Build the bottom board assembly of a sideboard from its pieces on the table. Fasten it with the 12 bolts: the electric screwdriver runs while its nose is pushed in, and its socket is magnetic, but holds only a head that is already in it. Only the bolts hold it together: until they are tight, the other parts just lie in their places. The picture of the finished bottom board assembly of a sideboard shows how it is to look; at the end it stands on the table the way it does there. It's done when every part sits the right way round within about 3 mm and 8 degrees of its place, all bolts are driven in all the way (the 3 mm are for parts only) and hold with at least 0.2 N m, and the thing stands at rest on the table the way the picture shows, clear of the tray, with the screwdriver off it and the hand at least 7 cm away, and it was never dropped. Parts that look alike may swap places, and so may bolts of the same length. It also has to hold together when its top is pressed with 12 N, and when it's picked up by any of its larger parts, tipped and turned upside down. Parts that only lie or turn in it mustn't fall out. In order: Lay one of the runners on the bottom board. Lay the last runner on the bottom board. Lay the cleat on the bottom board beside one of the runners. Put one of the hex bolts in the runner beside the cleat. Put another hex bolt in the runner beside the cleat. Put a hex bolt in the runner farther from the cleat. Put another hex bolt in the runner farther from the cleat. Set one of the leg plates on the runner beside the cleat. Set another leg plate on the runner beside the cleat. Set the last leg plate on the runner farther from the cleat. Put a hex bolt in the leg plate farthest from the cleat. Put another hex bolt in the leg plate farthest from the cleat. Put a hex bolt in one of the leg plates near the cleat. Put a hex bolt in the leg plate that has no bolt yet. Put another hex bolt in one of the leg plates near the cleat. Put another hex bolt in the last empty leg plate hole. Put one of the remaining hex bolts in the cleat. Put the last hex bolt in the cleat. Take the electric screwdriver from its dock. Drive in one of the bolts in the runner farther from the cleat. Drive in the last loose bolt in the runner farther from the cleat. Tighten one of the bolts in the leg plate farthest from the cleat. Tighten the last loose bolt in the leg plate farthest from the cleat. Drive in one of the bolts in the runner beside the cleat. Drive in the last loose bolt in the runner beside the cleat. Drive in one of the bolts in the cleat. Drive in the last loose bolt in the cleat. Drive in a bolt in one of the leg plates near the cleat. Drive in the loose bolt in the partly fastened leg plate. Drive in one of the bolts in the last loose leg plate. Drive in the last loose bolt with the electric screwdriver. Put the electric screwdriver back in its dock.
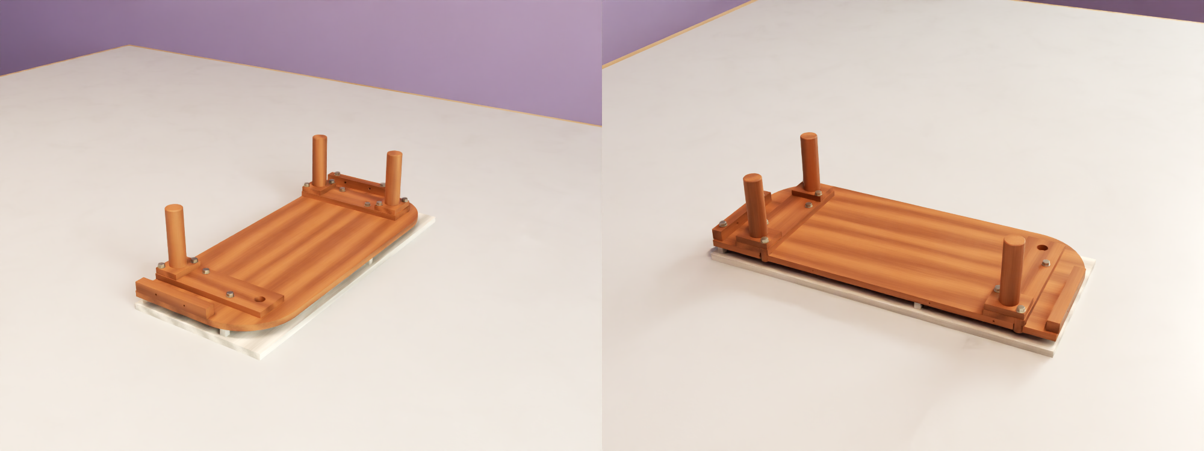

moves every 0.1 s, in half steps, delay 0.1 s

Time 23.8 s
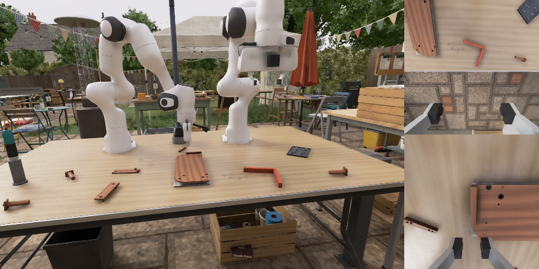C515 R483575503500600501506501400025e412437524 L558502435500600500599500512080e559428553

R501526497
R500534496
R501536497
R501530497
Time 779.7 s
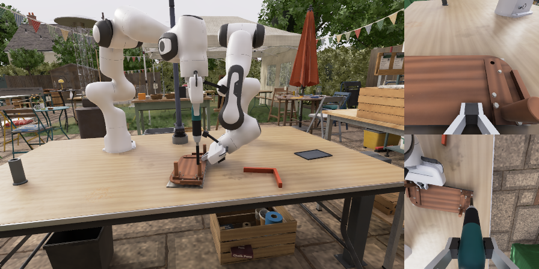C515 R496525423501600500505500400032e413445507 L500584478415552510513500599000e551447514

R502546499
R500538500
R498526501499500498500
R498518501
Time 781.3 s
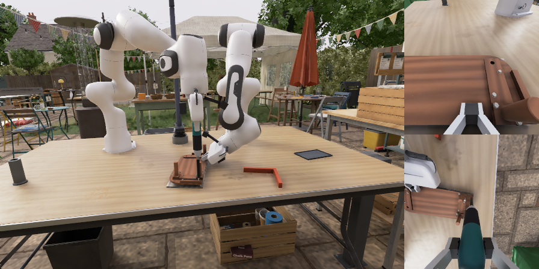C515 R495537424502600500505500400032e415447504 L500584478415552510513500599000e551447514

R499500498
hold
R502500499
hold
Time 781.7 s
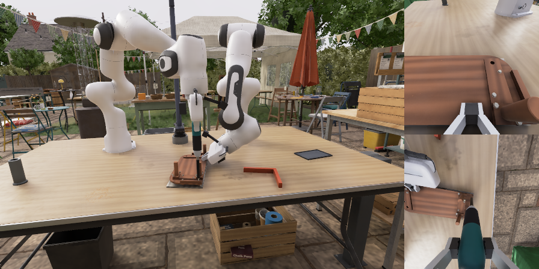C515 R495537423502600500505500400032e415448504 L500584478415552510513500599000e551447514

hold
R501500502
hold
R500502500
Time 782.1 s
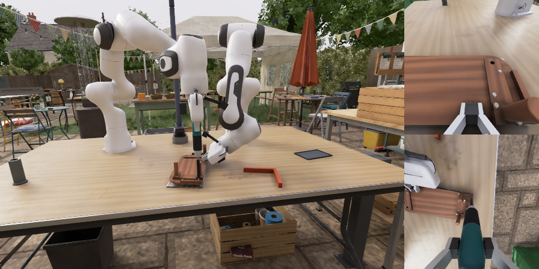C515 R496537423502600500505500400032e415448504 L500584478415552510513500599000e551447514

R500502500
hold
hold
hold
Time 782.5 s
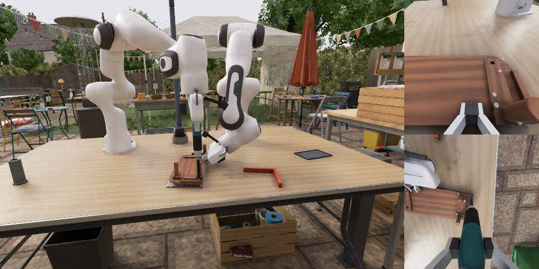C515 R496537423501600500505500400032e415448504 L500584478415552510513500599000e551447514

hold
hold
hold
hold
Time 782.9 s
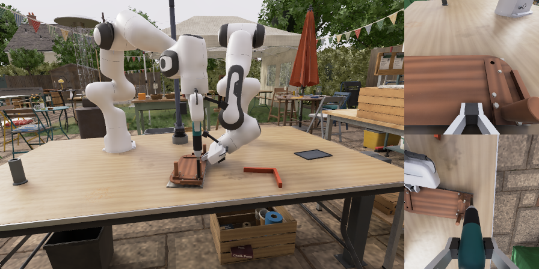C515 R496537423501600500505500400032e415448504 L500584478415552510513500599000e551447514

hold
hold
hold
hold
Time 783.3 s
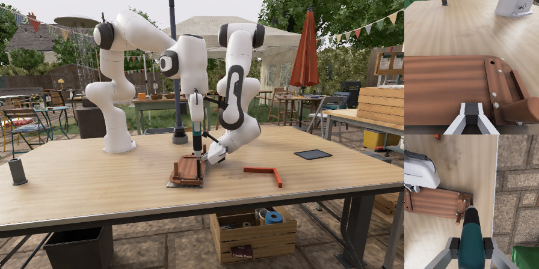C515 R496537423501600500505500400032e415448504 L500584478415552510513500599000e551447514

hold
R500500500
hold
R500498500
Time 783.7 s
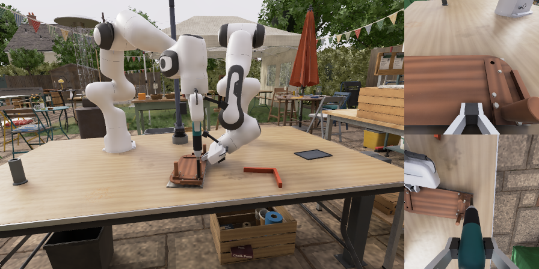C515 R496537423501600500505500400032e415448504 L500584478415552510513500599000e551447514

R500498500500502500500
R499498498500512500500
R499498498500524500500
R500498500500532500500
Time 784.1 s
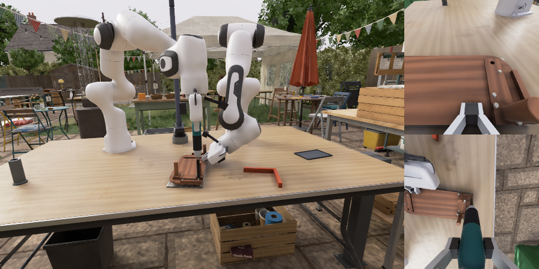C515 R495537423501600500499500400032e415448504 L500584478415552510513500599000e551447514

R503496501500532500500
R502496499500530500500
R499496498500526500500
R498500501500518500500
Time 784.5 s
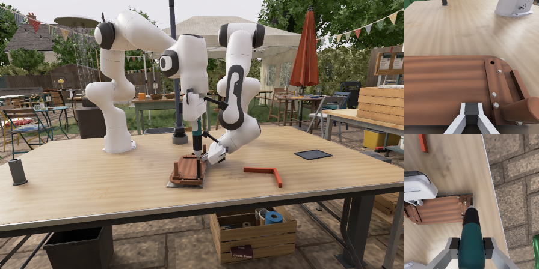C515 R495537423501600500477500403032e415447505 L500584478415552510513500599000e551447514

hold
hold
R500500500
hold
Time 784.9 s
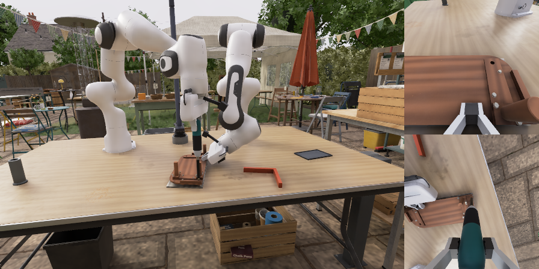C515 R495537424501600499471500404032e416447505 L500584478415552510513500599000e551447514

R500502500
hold
hold
hold
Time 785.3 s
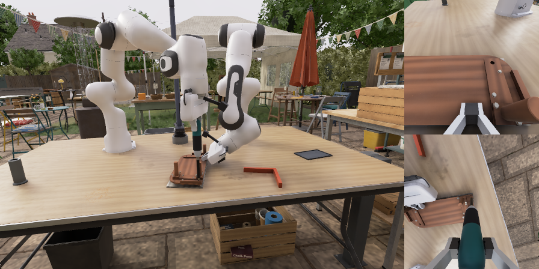C515 R495537424501600499471500404032e416447505 L500584478415552510513500599000e551447514

hold
hold
hold
hold
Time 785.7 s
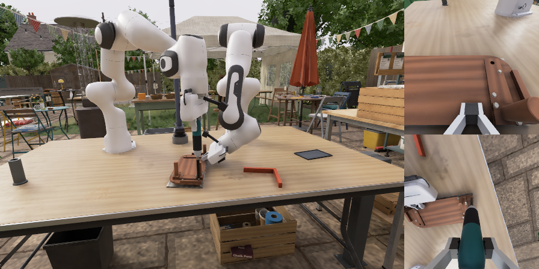C515 R495537424501600499471500404032e416447505 L500584478415552510513500599000e551447514

hold
hold
hold
hold
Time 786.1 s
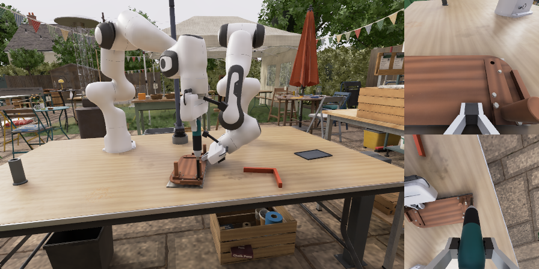C515 R495537424501600499471500404032e416447505 L500584478415552510513500599000e551447514

hold
hold
R500500500
R500498500500498500500
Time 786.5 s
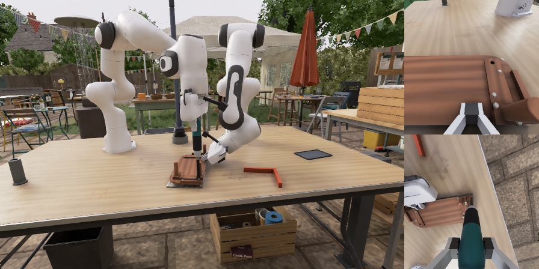C515 R495537424501600499471500404032e416447505 L500584478415552510513500599000e551447514

R500498500500494500500
R502496499500486500500
R502496499500474500500
R501496497500466500500
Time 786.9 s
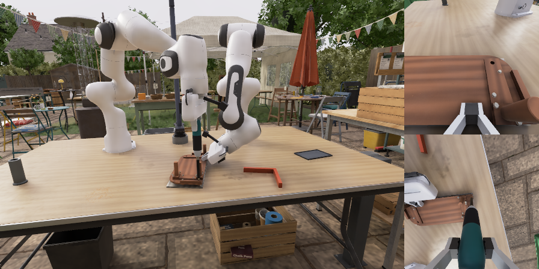C515 R496537424501600499479500402032e415447505 L500584478415552510513500599000e551447514

R499498498500464500500
R499498498502464499500
R500498500502464499500
R499498498500464500500
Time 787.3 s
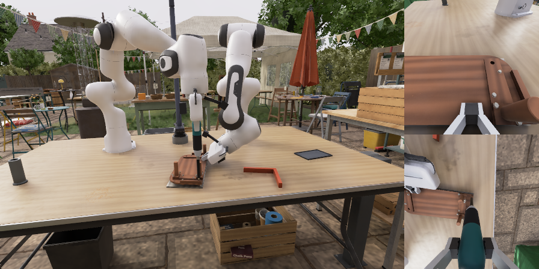C515 R496537423501600500506500400032e415448504 L500584478415552510513500599000e551447514

R500498500500464500500
R501498502500466500500
R500498500500470500500
R500500500500476500500
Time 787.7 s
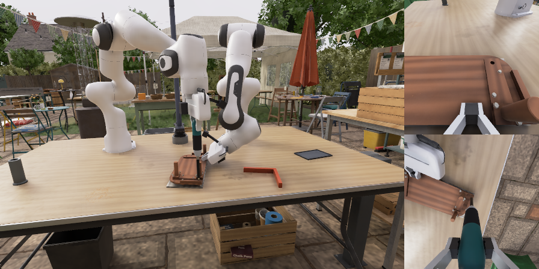C515 R495537423501600501531500405032e414448503 L500584478415552510513500599000e551447514

hold
R499500498500496500500
R499500498
hold
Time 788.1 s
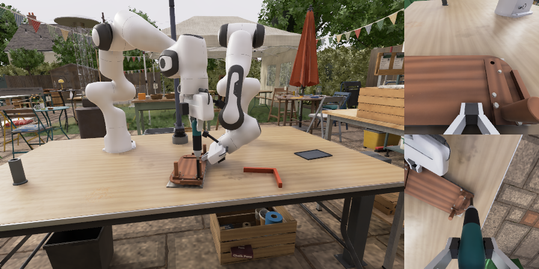C515 R495537423501600501539500408032e414448503 L500584478415552510513500599000e551447514

R500500500
hold
hold
hold
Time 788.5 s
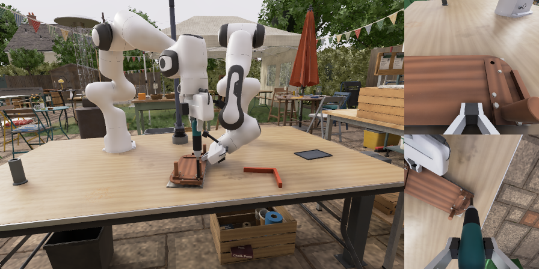C515 R495537423501600501539500408032e414448503 L500584478415552510513500599000e551447514

hold
hold
hold
hold
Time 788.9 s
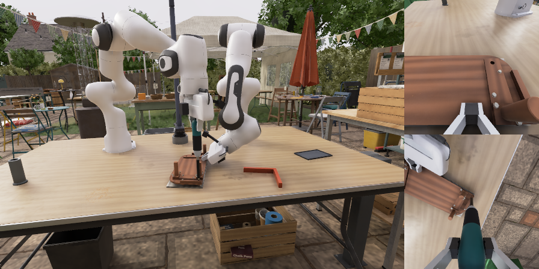C515 R495537423501600501539500408032e414448503 L500584478415552510513500599000e551447514

hold
hold
hold
hold
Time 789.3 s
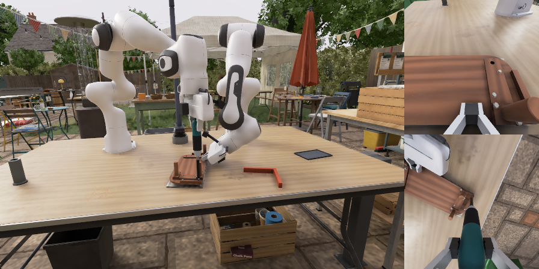C515 R495537423501600501539500408032e414448503 L500584478415552510513500599000e551447514

hold
hold
R500498500500502500500
R500498500500508500500
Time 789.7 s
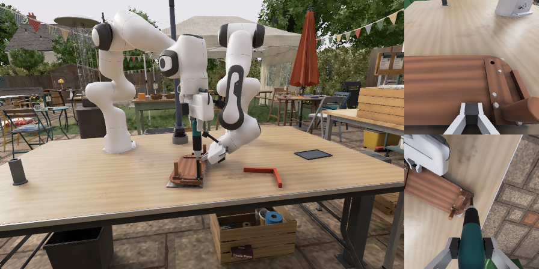C515 R495537423501600501539500408032e414448503 L500584478415552510513500599000e551447514

R500498500500518500500
R502498499500528500500
R502498499500536500500
R503498501500538500500
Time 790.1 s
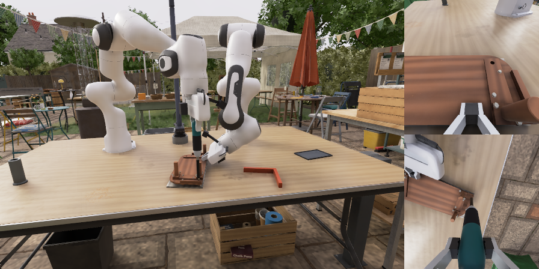C515 R495537423501600501524500403032e414448503 L500584478415552510513500599000e551447514

R500498500500536500500
R500496500500536500500
R500498500500536500500
R501498502500536500500
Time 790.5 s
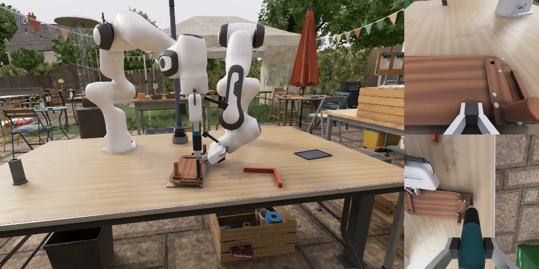C515 R496537423501600500497500400032e415448504 L500584478415552510513500599000e551447514

R497500499500534500500
R500498500500530500500
R501498502500520500500
hold
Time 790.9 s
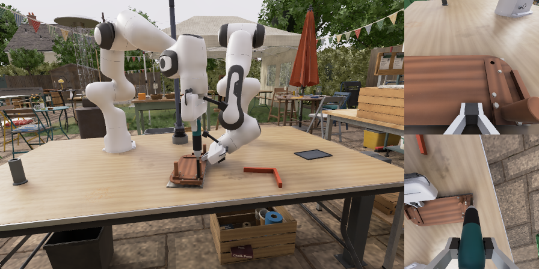C515 R496537423502600500473500404032e415448505 L500584478415552510513500599000e551447514

R499500498
R499502498500500500500
hold
hold
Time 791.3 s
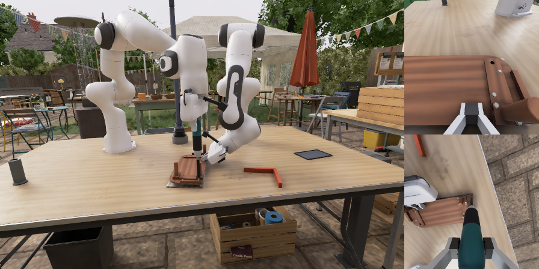C515 R495537423502600500471500404032e415448505 L500584478415552510513500599000e551447514

hold
hold
hold
hold
